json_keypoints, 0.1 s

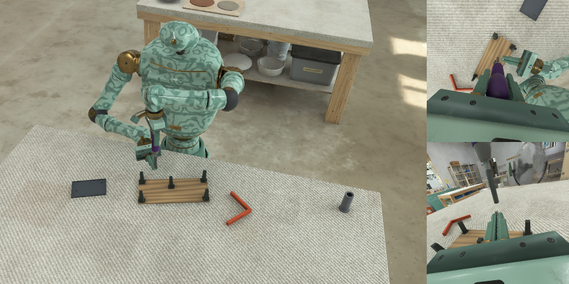R 494 1 131, 82 57 -4, 57 -82 0, 2. L 523 16 310, 0 -1 -100, -82 -57 0, 35. Base. Camera 1794 446 1441, -75 -12 -65, -21 98 7
{"right": {"points": [396.3, -67.7, 136.6, 488.2, 9.9, 131.3, 500.6, -7.7, 131.3]}, "left": {"points": [522.7, 16.8, 429.8, 500.6, 0.0, 309.8, 545.7, 31.6, 309.7]}, "base": [0.0, 0.0, 0.000]}

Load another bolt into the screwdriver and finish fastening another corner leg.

{"right": {"points": [401.7, -64.6, 137.1, 494.1, 12.5, 131.8, 505.7, -4.1, 131.7]}, "left": {"points": [522.4, 16.9, 430.9, 504.4, 3.0, 311.0, 541.3, 28.8, 310.9]}, "base": [-0.1, 0.1, 0.000]}
